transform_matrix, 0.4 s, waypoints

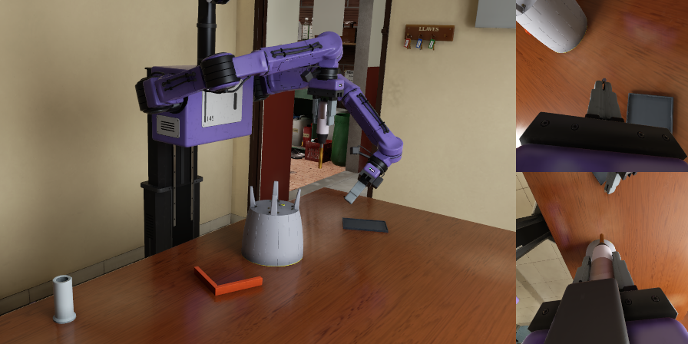R 499 36 378, 0 0 -100, 100 2 0, 36. L 549 154 117, -31 -58 -75, -44 79 -43, 2. Base. Camera 1288 -1297 619, -59 77 -26, 79 62 4
right matrix: -0.022 1.000 0.001 0.499 1.000 0.022 -0.004 0.036 -0.004 0.001 -1.000 0.378; gripper: 0.036
left matrix: -0.844 -0.435 -0.314 0.549 -0.190 0.789 -0.584 0.154 0.502 -0.433 -0.749 0.117; gripper: 0.002
base: 0.000 0.000 0.000

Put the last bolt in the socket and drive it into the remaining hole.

right matrix: -0.022 1.000 0.001 0.499 1.000 0.022 -0.003 0.036 -0.003 0.001 -1.000 0.379; gripper: 0.026
left matrix: -0.483 -0.820 -0.307 0.524 -0.346 0.501 -0.793 0.110 0.804 -0.277 -0.526 0.148; gripper: 0.005
